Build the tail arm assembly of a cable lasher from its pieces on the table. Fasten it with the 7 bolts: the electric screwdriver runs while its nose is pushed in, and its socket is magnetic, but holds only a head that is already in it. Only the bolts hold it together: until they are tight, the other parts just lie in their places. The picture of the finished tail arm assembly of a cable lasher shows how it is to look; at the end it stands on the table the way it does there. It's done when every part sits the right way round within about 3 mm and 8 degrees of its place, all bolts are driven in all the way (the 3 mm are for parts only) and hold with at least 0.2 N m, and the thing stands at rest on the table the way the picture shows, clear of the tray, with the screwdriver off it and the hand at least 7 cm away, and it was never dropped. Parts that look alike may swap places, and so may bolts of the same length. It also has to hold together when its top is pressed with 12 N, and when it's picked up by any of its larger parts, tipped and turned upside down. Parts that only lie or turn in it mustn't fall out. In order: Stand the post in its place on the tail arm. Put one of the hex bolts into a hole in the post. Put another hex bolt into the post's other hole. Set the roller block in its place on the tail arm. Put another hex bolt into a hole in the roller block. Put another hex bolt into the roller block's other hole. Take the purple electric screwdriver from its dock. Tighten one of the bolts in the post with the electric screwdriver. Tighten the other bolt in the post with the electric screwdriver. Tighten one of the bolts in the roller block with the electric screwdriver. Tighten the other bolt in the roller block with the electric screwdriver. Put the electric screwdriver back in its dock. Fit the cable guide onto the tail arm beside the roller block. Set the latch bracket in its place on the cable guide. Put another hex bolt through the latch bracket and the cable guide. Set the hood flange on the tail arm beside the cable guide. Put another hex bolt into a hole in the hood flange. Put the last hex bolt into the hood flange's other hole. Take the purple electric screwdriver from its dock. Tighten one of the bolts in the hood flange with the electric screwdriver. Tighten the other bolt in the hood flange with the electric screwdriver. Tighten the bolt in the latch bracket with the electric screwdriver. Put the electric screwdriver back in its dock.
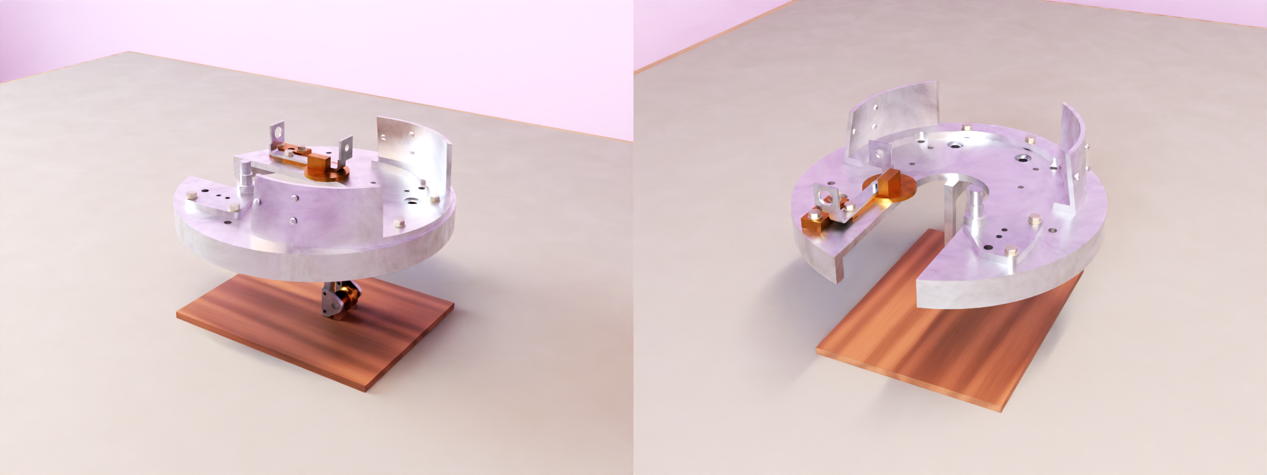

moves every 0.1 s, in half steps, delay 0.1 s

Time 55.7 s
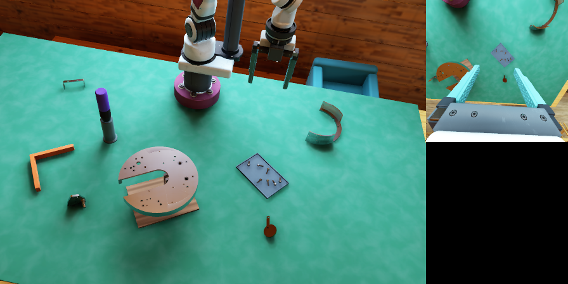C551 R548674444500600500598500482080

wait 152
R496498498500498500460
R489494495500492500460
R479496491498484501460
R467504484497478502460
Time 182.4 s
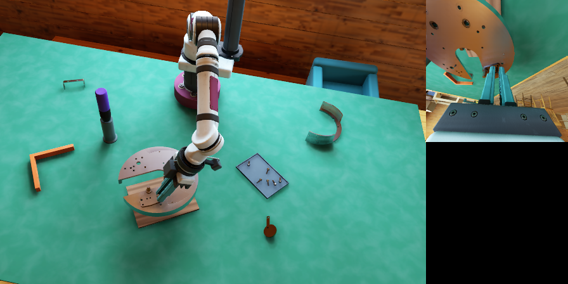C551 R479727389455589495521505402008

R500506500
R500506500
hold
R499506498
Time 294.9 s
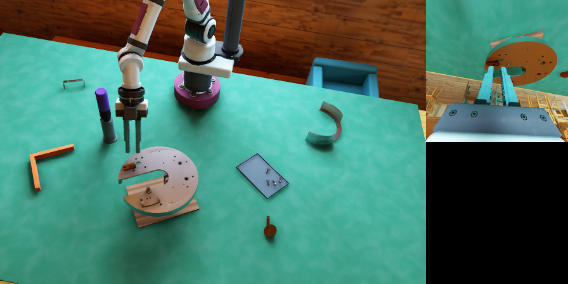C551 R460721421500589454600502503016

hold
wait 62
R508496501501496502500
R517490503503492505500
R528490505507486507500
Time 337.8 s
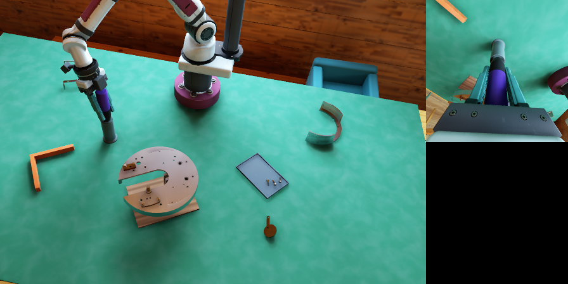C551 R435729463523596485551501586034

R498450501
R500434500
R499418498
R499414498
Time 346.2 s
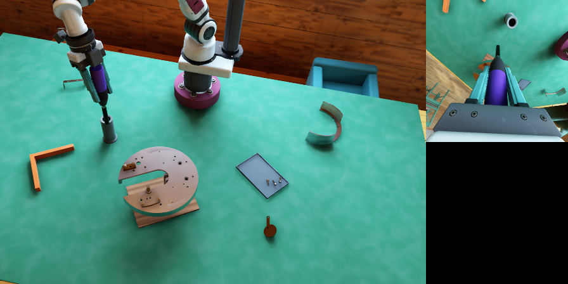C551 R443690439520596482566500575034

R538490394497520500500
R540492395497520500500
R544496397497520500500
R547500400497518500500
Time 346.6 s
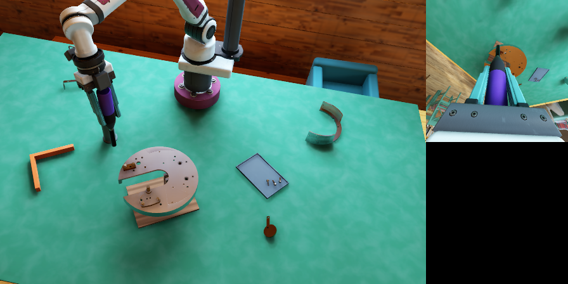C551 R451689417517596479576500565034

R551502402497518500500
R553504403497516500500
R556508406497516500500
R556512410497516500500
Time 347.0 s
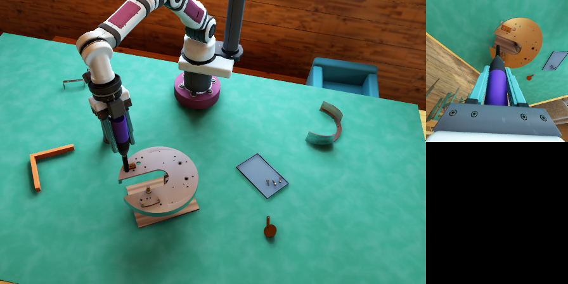C551 R463690396515596478583500555034

R548522426497512500500
R536532444497508500500
R520532466497506500500
R508528487
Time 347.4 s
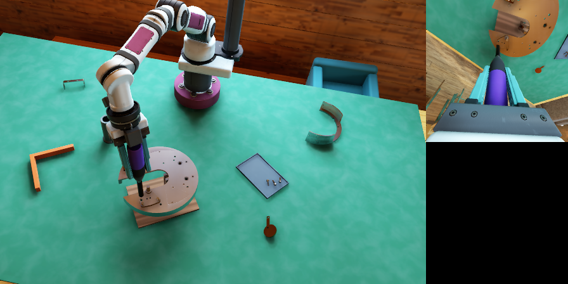C551 R471696384513596476587500549034

R500516497
hold
hold
hold
hold
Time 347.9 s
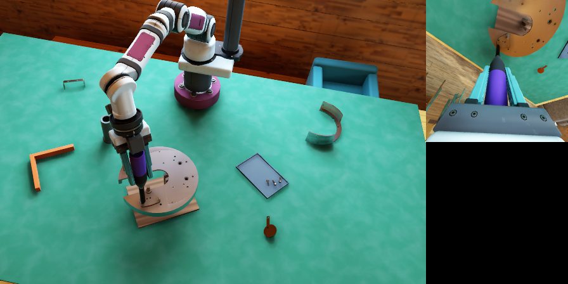C551 R471699384513596475587500549034

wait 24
R500500497501500502500
hold
R500498500498500501500
R498502501
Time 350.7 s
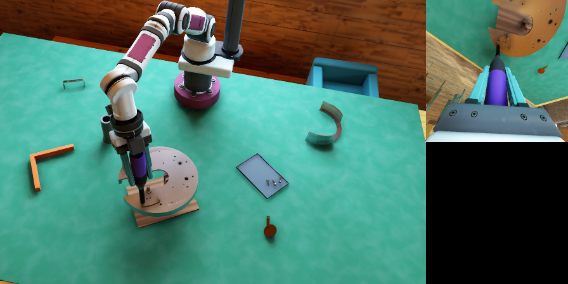C551 R471699383513596476587501549034

R498504501
R500504500
R500502500
R500502500
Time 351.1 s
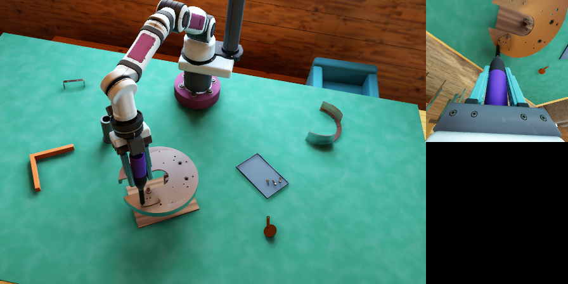C551 R471700383513596475587501549034

R500502500
R500502500
R501502502
hold
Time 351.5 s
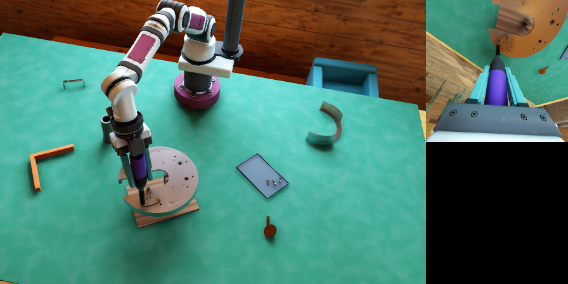C551 R471701383513596475587501549034

R500504500
hold
hold
R500502500
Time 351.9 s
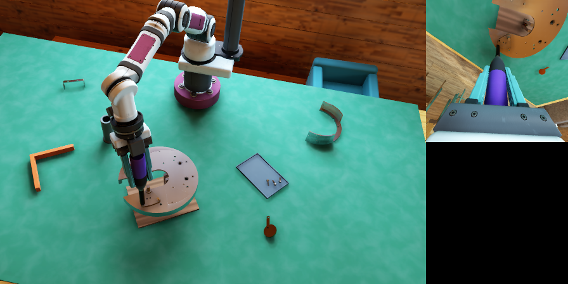C551 R471701384513596475587501549034

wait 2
R500504500
R500506500
R500508500
R500508500
R500508500
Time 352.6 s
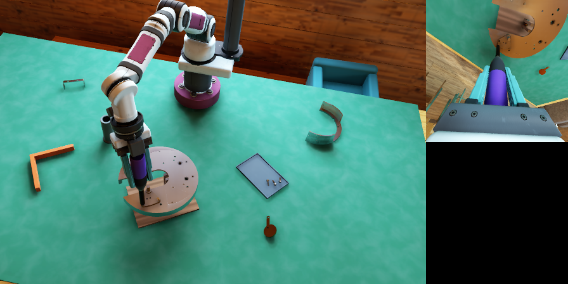C551 R471701384512596475587502549034

R500508500
hold
R505508497
R502510496
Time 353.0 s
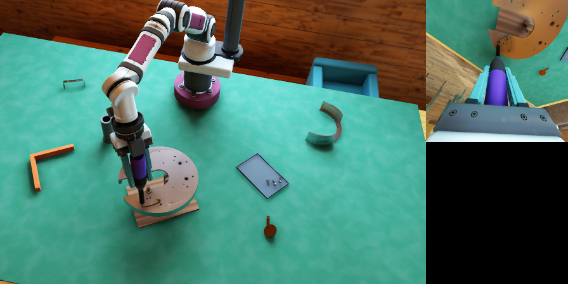C551 R471701384512596476587501549034

hold
hold
R500508500
hold
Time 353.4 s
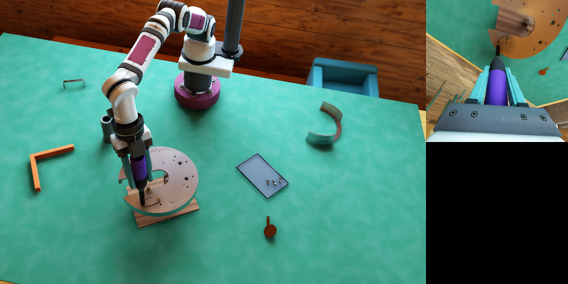C551 R471702384512596475587501549034

hold
R499508498
hold
R500508497
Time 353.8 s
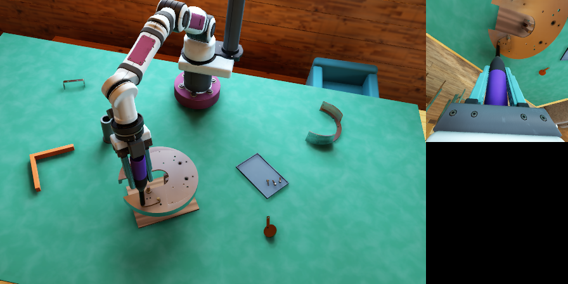C551 R471702384513596475587501549034

R502508499
hold
R499508498
hold
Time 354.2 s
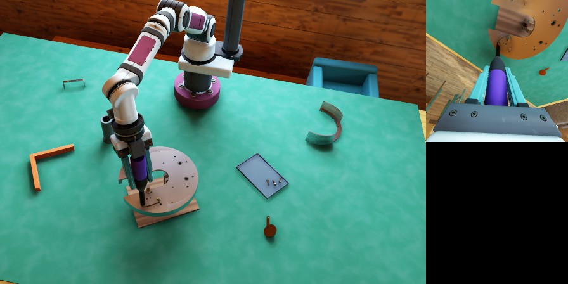C551 R471703384512596475587501549034

hold
R502510499
hold
hold
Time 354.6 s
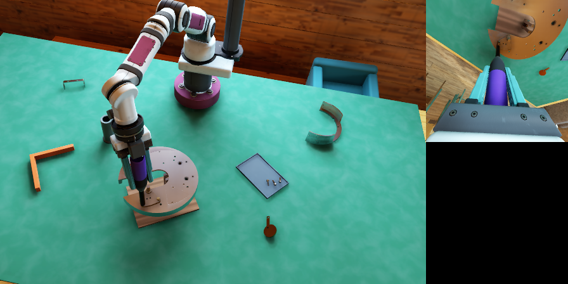C551 R471703384512596475587501549034

R499508498
hold
hold
R502510499
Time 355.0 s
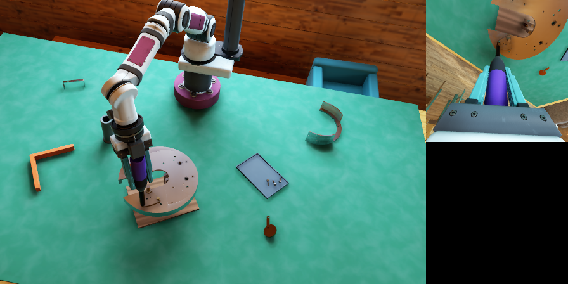C551 R471703384513596475587501549034

hold
hold
R499508498
hold
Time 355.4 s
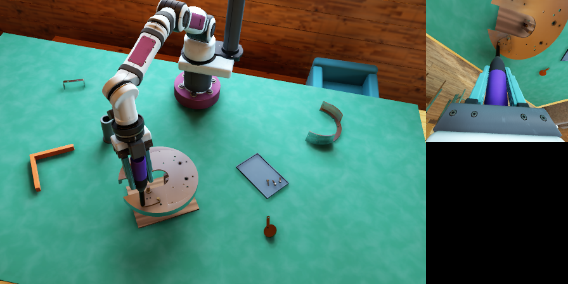C551 R471703384512596475587501549034

hold
hold
R502510499
hold
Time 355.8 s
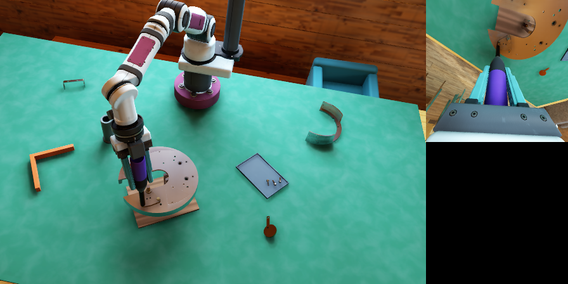C551 R471703384513596475587501549034

hold
R499508498
hold
hold
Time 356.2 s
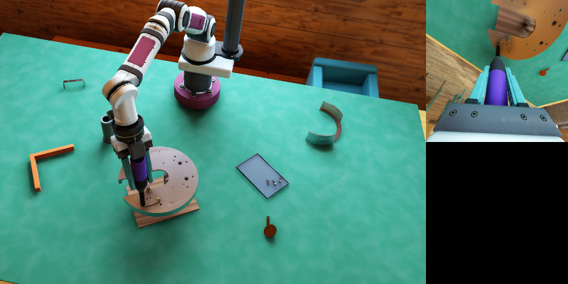C551 R471704384513596475587501549034

R500508497
hold
R502510499
hold
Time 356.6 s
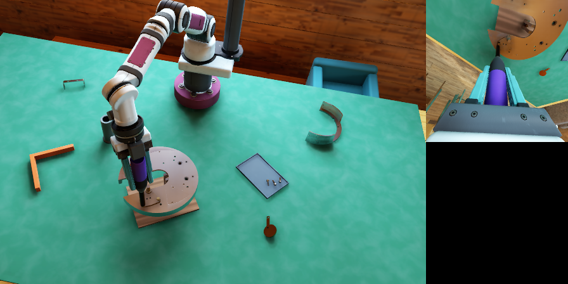C551 R471704384512596475587501549034

R499508498
hold
hold
hold
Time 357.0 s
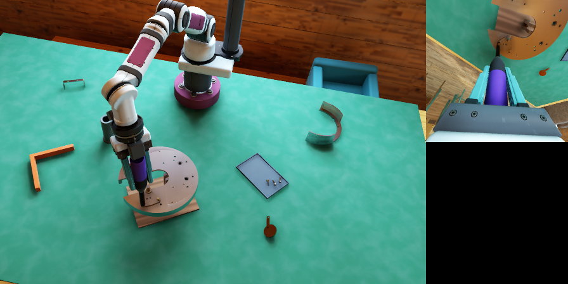C551 R471704384513596475587501549034

hold
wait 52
R500496500
R502478499
R513464505
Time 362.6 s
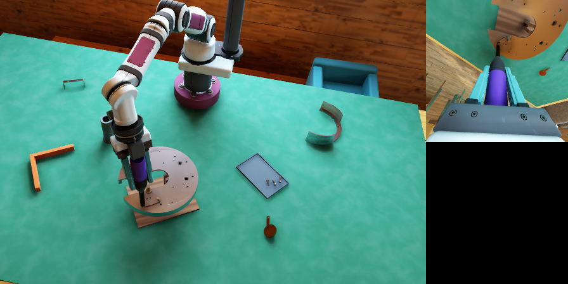C551 R471703384513596475587501549034

R531452512
R542466517
R547490518
R533510511
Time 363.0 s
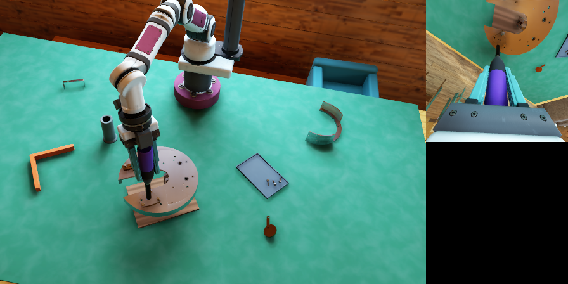C551 R478696386512596475587502549034

R513518505
R501512502
hold
R500498500
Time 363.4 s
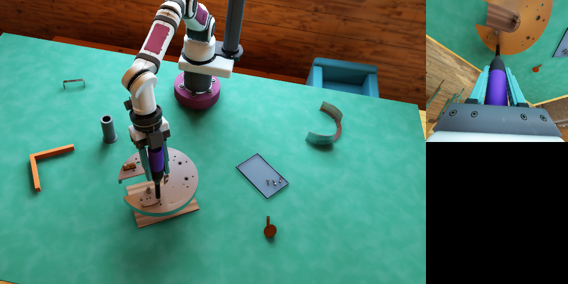C551 R481699387513596475587501549034

R500498500
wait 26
R500500500
R500502500
R500504500
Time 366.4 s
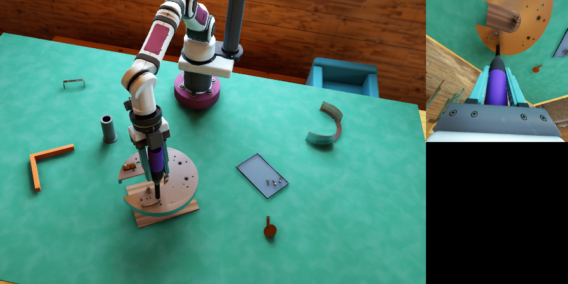C551 R481699387513596475587501549034

R501504502
R501502502
R500502500
R498502501
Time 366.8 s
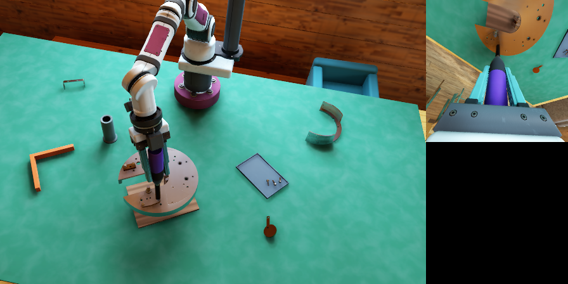C551 R481700387513596475587501549034

R498502501
hold
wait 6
R500502500
R500506500
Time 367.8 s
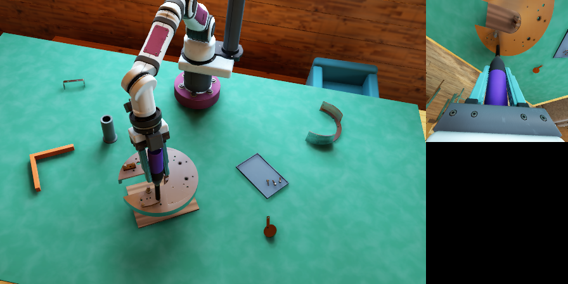C551 R481701387513596475587501549034

hold
R500506500
R500506500
R500506500
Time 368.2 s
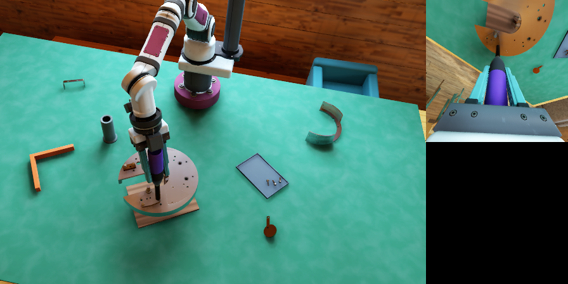C551 R481701387513596475587501549034

R500506500
R500506500
hold
hold
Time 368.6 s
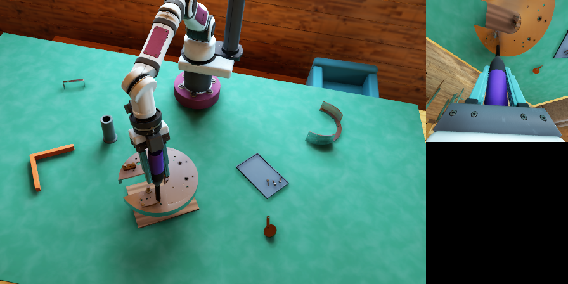C551 R481702388513596475587501549034

R499506498
hold
R500506500
R500506500
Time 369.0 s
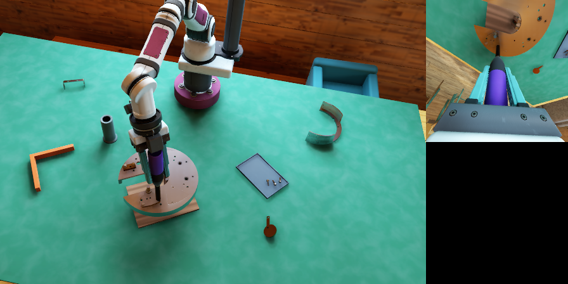C551 R481702387513596475587501549034

hold
hold
R500508500
hold
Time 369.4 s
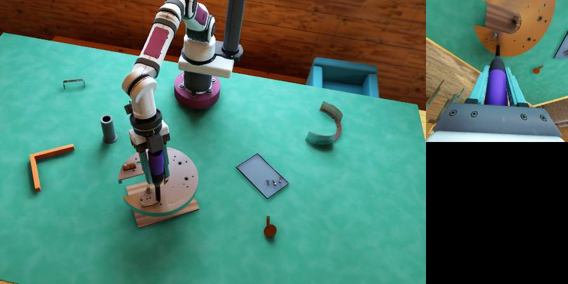C551 R481702387513596475587501549034

hold
hold
hold
R499508498
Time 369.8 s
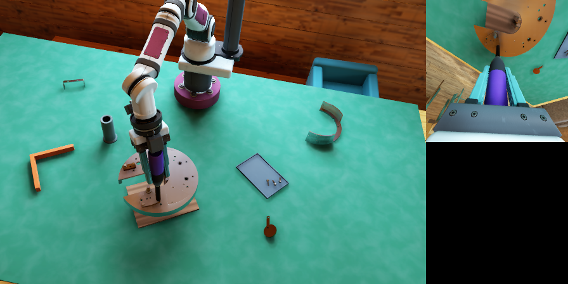C551 R481702388513596475587501549034

hold
hold
hold
hold
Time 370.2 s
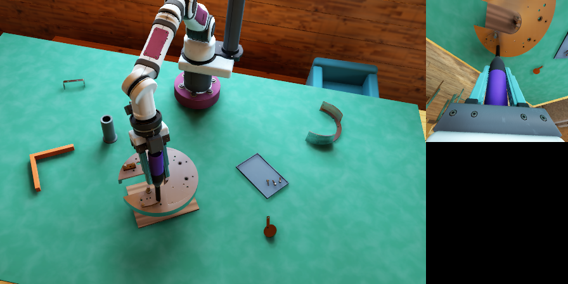C551 R481703387513596475587501549034

R500508500
hold
hold
hold
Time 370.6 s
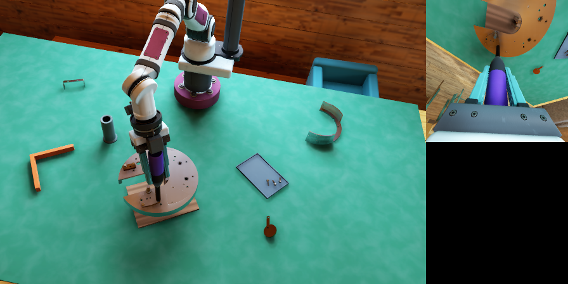C551 R481703387513596475587501549034

hold
hold
R499508498
hold
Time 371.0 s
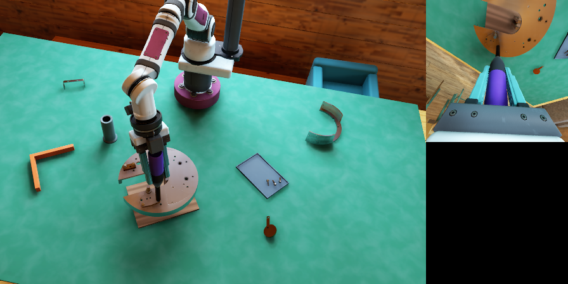C551 R481703387513596475587501549034

hold
hold
R500508500
hold
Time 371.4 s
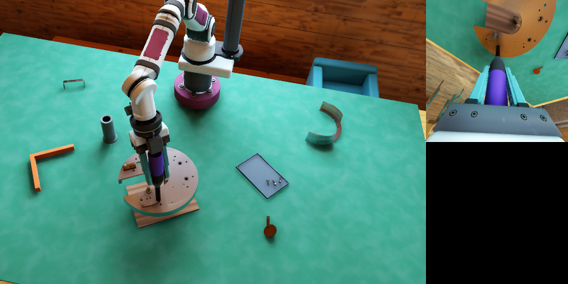C551 R481703387513596475587501549034

hold
hold
hold
hold
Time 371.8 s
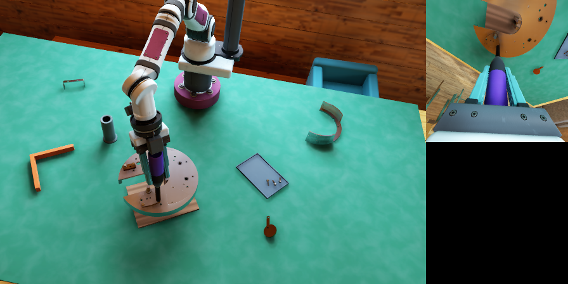C551 R481703387513596475587501549034

hold
hold
hold
hold
